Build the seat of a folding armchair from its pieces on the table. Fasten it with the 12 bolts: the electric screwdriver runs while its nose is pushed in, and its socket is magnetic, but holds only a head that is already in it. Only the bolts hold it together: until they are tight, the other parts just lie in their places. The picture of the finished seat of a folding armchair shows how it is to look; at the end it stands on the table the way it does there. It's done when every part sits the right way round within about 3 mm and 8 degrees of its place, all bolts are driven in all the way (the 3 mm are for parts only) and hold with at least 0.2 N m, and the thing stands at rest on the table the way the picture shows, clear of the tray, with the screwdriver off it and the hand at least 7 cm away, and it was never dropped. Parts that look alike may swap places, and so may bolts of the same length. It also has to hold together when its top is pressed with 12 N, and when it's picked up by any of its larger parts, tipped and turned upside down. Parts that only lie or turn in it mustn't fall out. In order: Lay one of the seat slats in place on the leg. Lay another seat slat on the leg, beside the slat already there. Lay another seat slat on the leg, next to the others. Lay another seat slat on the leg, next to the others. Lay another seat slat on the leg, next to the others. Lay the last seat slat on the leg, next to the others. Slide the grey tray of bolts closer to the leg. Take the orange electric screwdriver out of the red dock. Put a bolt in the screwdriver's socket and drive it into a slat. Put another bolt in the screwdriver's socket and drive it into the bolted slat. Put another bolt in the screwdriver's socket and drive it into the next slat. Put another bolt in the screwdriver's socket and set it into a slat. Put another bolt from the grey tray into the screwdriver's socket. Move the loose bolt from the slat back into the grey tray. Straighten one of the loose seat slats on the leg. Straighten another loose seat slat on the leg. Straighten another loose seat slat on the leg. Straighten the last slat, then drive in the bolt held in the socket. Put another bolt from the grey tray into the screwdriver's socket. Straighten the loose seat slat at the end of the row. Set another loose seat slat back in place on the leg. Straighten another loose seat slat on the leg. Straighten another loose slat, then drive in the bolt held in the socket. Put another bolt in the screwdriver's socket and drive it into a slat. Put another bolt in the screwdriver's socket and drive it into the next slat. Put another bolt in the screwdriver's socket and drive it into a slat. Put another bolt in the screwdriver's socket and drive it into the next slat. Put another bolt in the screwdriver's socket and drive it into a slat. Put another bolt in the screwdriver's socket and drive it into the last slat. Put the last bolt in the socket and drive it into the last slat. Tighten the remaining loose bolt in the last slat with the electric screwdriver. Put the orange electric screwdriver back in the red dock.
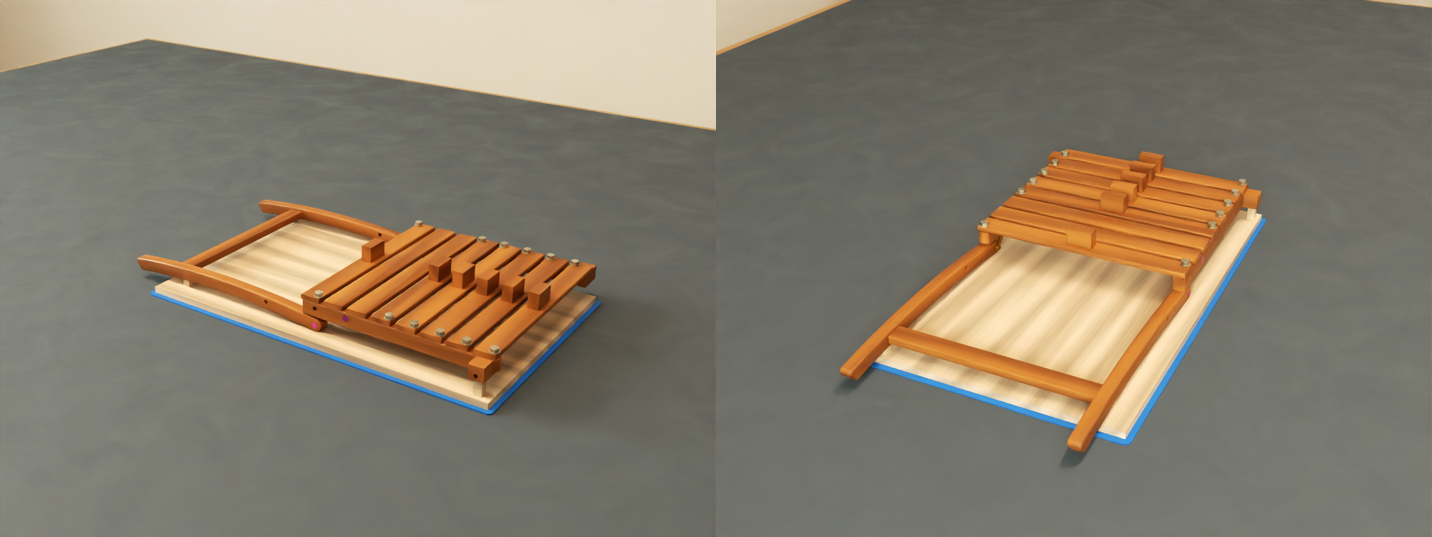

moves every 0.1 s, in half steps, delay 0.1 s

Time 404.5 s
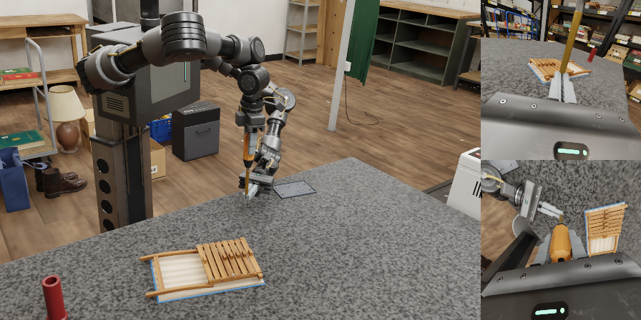C527 R514638555500600500530499404031e470549517 L514679553466500406406500534002e547638667

R500502500
hold
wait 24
L500498502500500500514
L500498502500500500510
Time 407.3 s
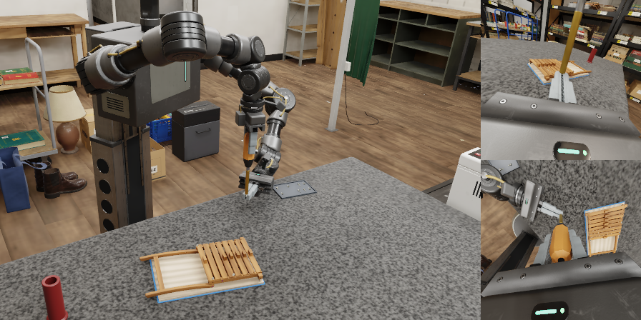C527 R514638555500600500529500404031e470549517 L514679554466500406406500534002e547638667

hold
hold
R498496500 L500502502
R500486502 L503506512
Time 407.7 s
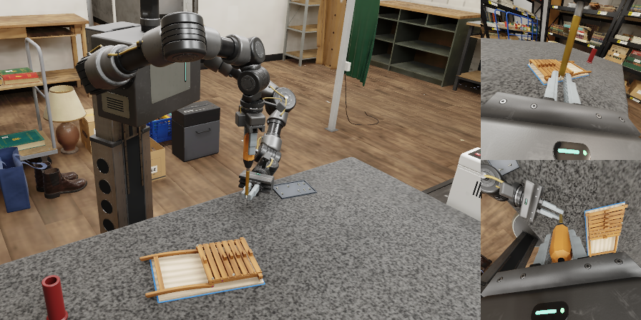C527 R514639555500600500529500404031e470550517 L514678554466500406406500534012e547638667

R498476500 L509508527500500500497
R495474493 L520512542506494499497
R490482481 L529512549517486496500
R480498460 L541510548533472491500
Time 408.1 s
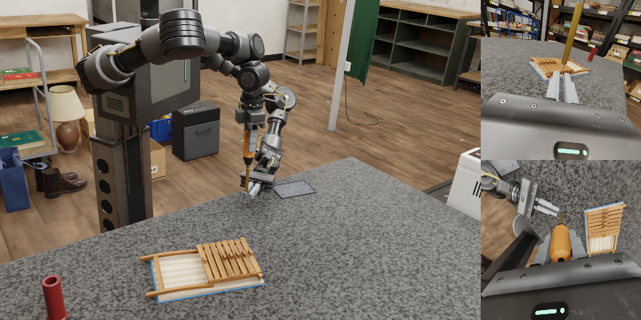C527 R514636554500600500529500404031e468548517 L516680558467501406406500533008e548637671

R470514437 L550504547545462490500e540428546
R463524424 L555504548555456491500
R460530420 L557504548559454494503
R462534420 L557506550558452500503
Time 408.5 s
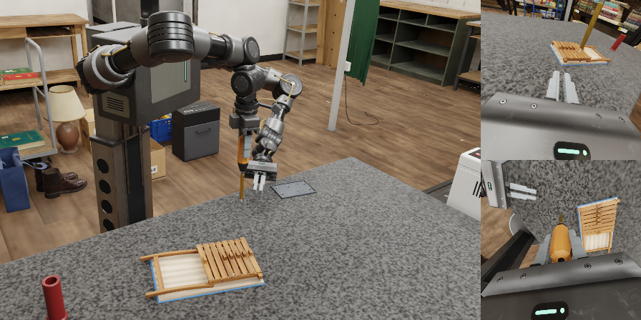C527 R508639541500600500529500404031e459550506 L527681569494534406400499506008e556621681

R462536418 L557506552556450504503
R463532424e452520455 L554506548549448509497
R463530430 L552504543543446510500
R468530440 L546504543539444512500e503408408
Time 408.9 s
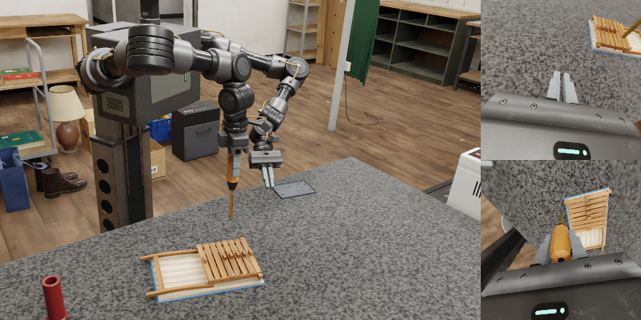C527 R501646526500600500529500404031e450555496 L537683579521565427404498472006e560605675

R473530451 L542504542535442514500
R482528462 L540506542528436517500e483434390
R486526475 L538508542524432519500
R491516485 L538506542520426518500
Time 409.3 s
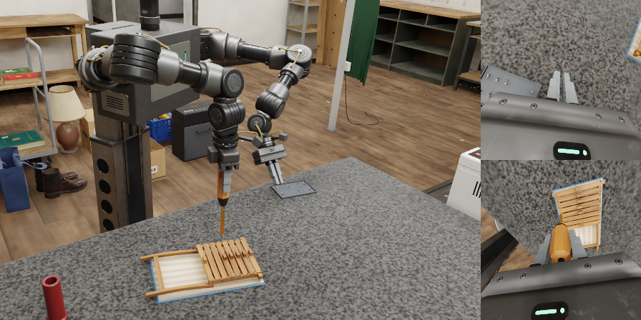C527 R496652516500600500530500404031e445560491 L545684588536581454423498436006e558592657

L532506539517424516500
L526510539513424515500
L524510537511422515500e479492452
R500498502 L523510534507424515500e480480456
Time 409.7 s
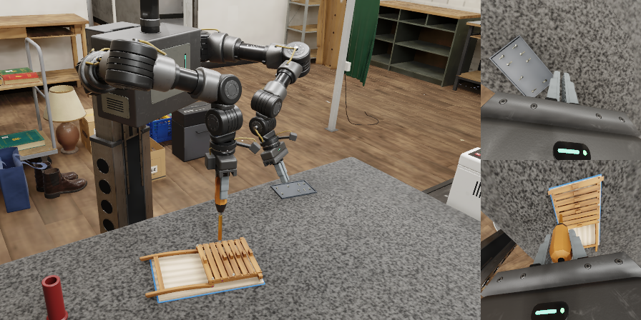C527 R495654515500600500530500404031e445560490 L551685596542589482464499407006e554590646

L519510530505424515500
L515512532502424516500e490490479
L515504530498426516500e495484489
L515508530497426514500
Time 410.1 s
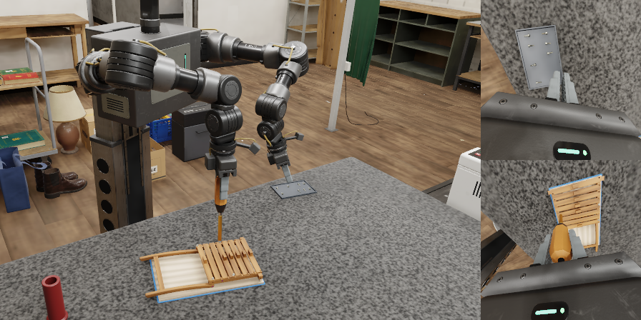C527 R495654515500600500529500404031e445560490 L555687602536593505516500401006e552586641

L515510528495426514500
L516510526493426513500
L516510522493428513500e510506523
Re500496502 L516510522491428511500e510498523
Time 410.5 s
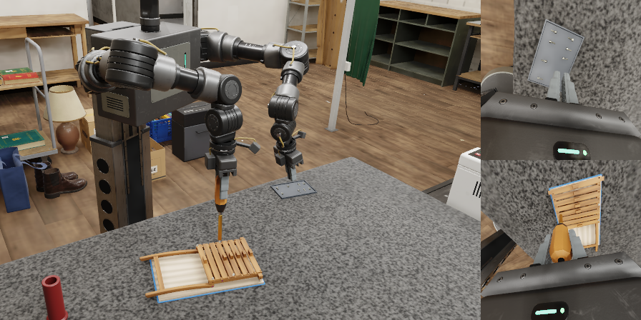C527 R495654515500600500530500404031e445560490 L558689606523596515557499418006e554589644

L516506520489428509500
L518504522487426507500
L516512524487426507500
L518510522485426505500
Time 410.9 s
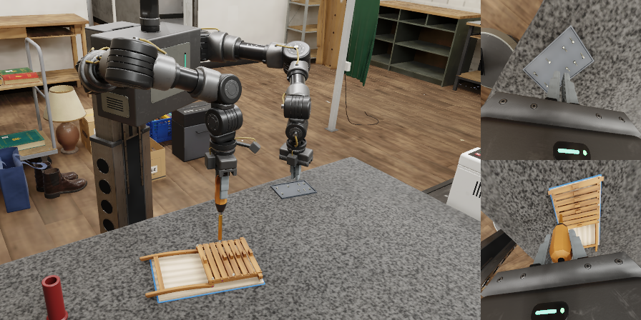C527 R495654515500600500530500404031e445560491 L561691611508598516590500456006e556590651

L518508520484428502500
L518506520484428500500e514514560
L522506518486426499500
L522508518488434499500
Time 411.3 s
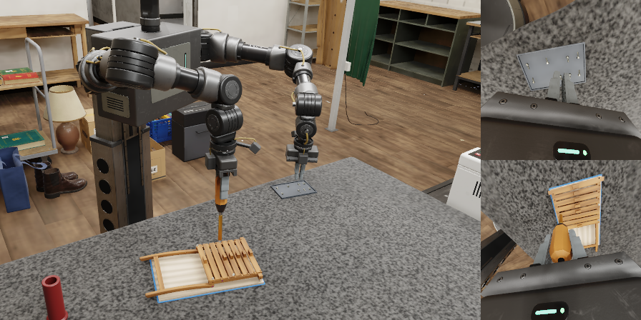C527 R495654515500600500530500404031e445560490 L565692615500600508600500506006e559595663

L517514514490448497500
L513518509492466497500
L505526507
L502522504
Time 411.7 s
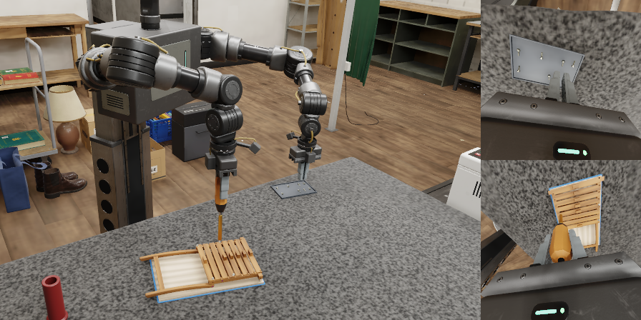C527 R495654515500600500530500404031e445559490 L569696618499600500590500544006e560600671

L500512502
hold
hold
hold
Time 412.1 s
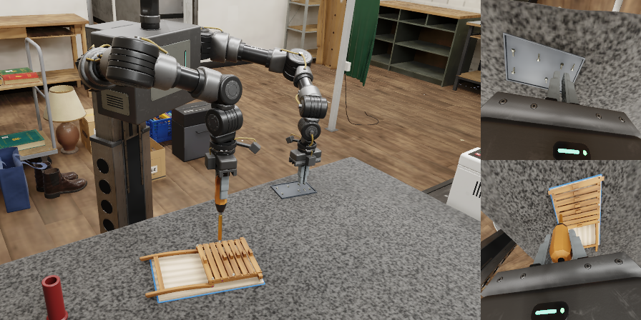C527 R495654515500600500530500404031e445559490 L569698618500600500590500544006e560601671

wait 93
R498498502 L498504502
R491500505 L496512504
R487504509 L497518506
R487506511 L500520504
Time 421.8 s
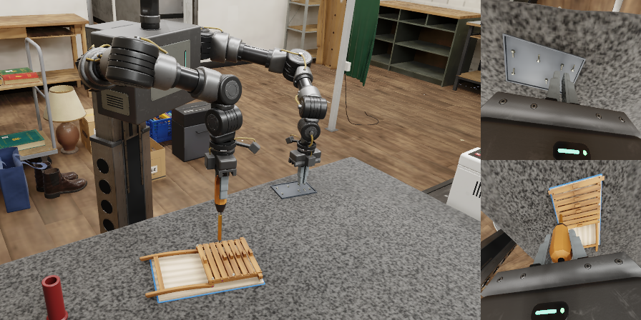C527 R494654515500600500530500404031e445559490 L568700618500600500590500543006e560602671

R491506509 L500518502
R495504506 L498516498
R498504502 L498512498
hold
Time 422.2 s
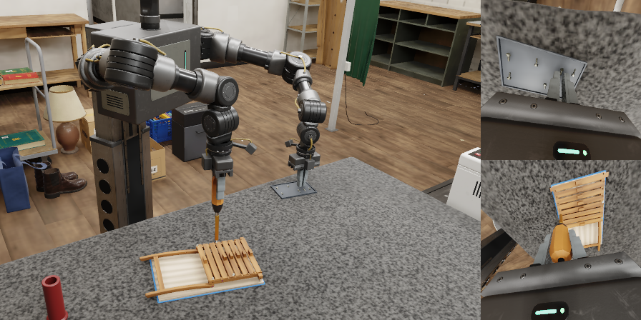C527 R493656517500600500530500404031e445560490 L568703619499600500590501544006e559604671

R500498500
hold
R502496502
R502498504
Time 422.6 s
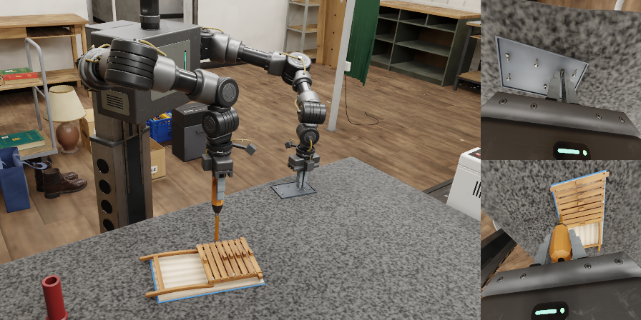C527 R493656517500600500530500404031e445560490 L568703618500600500590500544006e559604671

R500498504
R496498502
R496498498
R498498496
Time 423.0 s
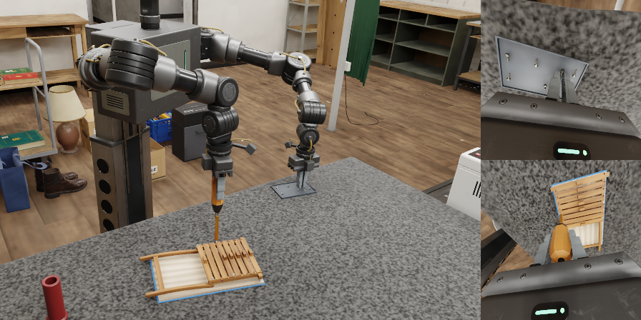C527 R492656517500600500530500404031e445560490 L568703618500600500590500544006e559604671

R502498496
hold
R502500500
R502500502
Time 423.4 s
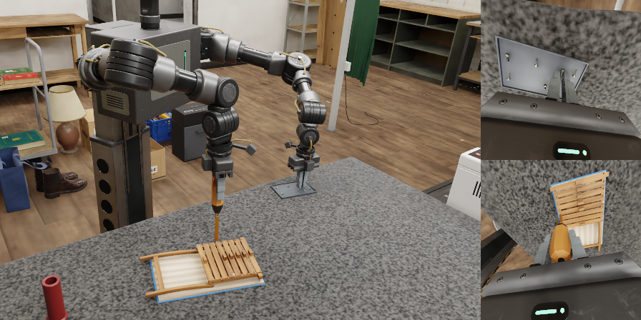C527 R493656516500600500529500404031e445561490 L568703618500600500590500544006e559604671

R500500504
R498498504
hold
hold
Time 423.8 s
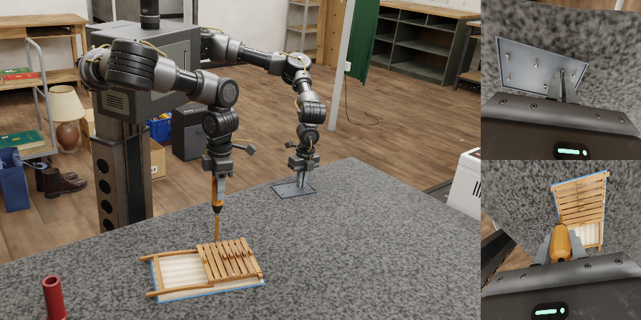C527 R492656517500600500530500404031e445561490 L568703618500600500590500544006e559604671

R500496498
R500496496
hold
R502498500
R504500504
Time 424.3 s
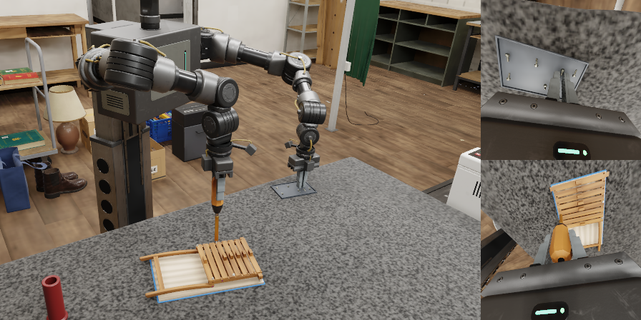C527 R493656516500600500529500404031e444561489 L568703618500600500590500544006e559604671

R501498506
R497498506
R496498504
hold
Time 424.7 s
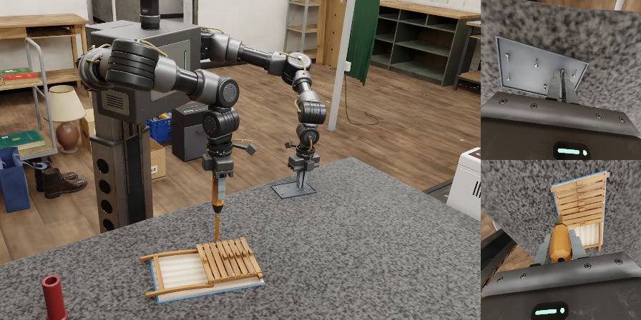C527 R493656517500600499530499404031e445561490 L568703618500600500590500544006e559604671

R500500500
R502500498
hold
hold
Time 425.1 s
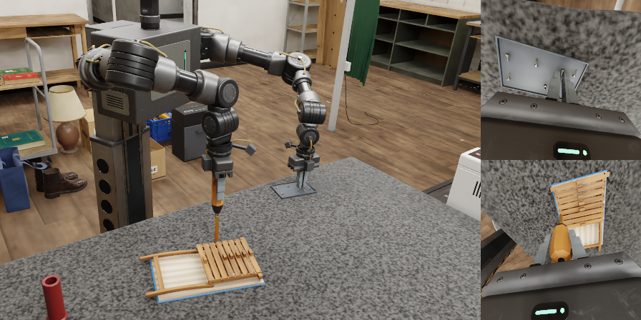C527 R493657517500600500530500404031e445561490 L568703618500600500590500544006e559604671

hold
hold
hold
hold
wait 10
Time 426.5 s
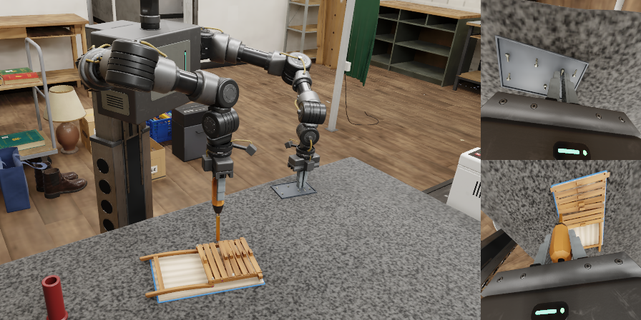C527 R493656517500600500530500404031e445561490 L568703618500600500590500544006e559604671

R498498500
hold
hold
hold
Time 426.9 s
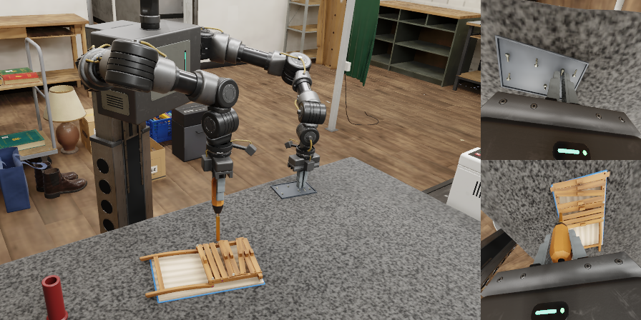C527 R493656517500600500530500404031e445561490 L568703618500600500590500544006e559604671

hold
hold
L500500500500500500497
hold
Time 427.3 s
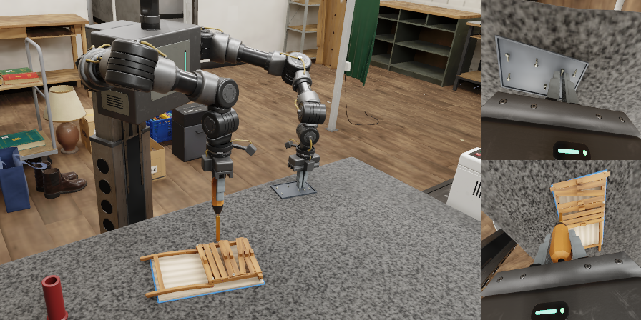C527 R493656517500600500530500404031e445561490 L568703618500600500590500544006e559604671

R500498500
hold
hold
hold
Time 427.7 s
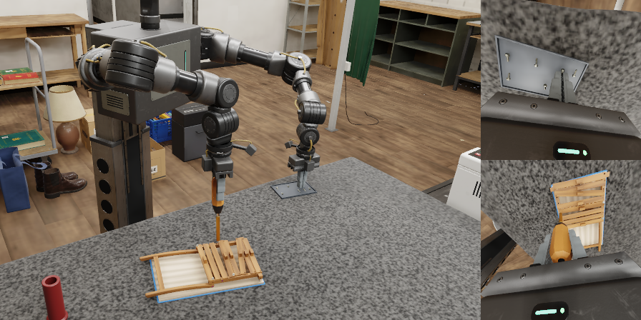C527 R493656517500600500530500404031e445561490 L568703618500600500590500544002e559604670

R498494502
R498492502
R500492500
R502494500
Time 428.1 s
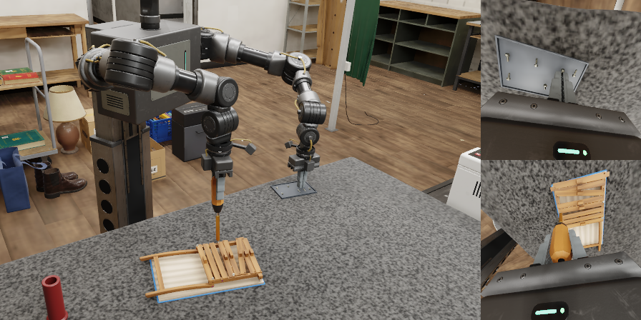C527 R492656517500600500530500404031e445560490 L568703618500600500590500544002e559604670

R502494498
hold
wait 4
R500500502
hold
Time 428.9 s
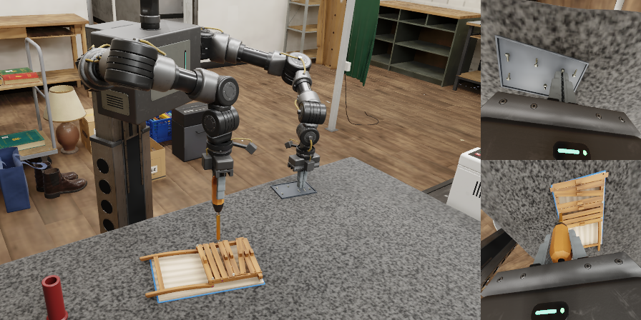C527 R493655517500600500530500404031e445560490 L568703618500600500590500544002e559604670

hold
R500498502
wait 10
R502496498 L500492502
R509492493 L500480502
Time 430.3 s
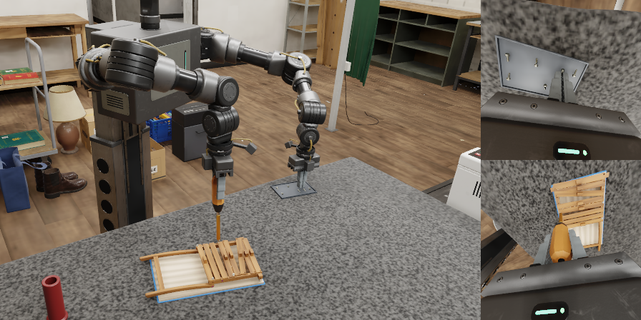C527 R493656517500600500530500404031e445560490 L568703618500600500590500544002e559604671

R511490489 L498466500500504500500
R513490487 L496458498502512500500
R509492491 L491462493504528502500
R505496494 L485476486508546503500
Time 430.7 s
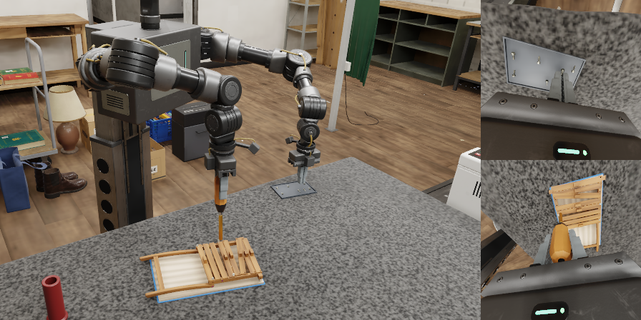C527 R495654515500600500529500404031e445560490 L568697618500600501592500538002e560599671

L480488482512560503500
L480490480514568501500e490476439
L476490477514570499500
L476490477512570497500
